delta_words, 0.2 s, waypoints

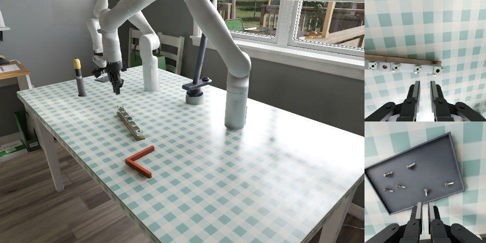R -561 525 1875, 0 100 1, -83 0 -55, 8. L -305 421 1201, -5 98 19, -59 -18 78, 15. Camera 1339, 0 44 90, 100 1 0

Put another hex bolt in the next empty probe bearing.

R right 1 down 3 near 3 tipaway 5 ccw 1 tipleft 3 open 1
